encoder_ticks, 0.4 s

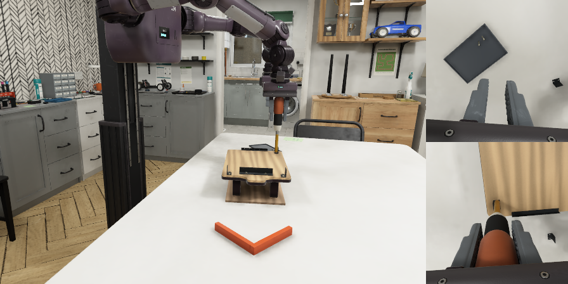R joints 98 -6 -126 59 -62 25 51, 564 15 215, 0 -1 -100, -96 -29 0, 34. L joints 92 58 -105 101 -77 -1 -47, 466 292 228, 0 0 -100, -1 -100 0, 20. Torso joints 838. Base. Camera 778 -1045 395, -39 89 -25, 92 40 1
3165,1983,618,2718,1348,2329,2632,34,3098,2703,851,3198,1176,2031,1512,20,838,0,0,2048

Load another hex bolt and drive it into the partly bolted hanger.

3157,1981,614,2710,1351,2329,2629,0,3097,2702,851,3196,1176,2032,1512,20,837,0,0,2048
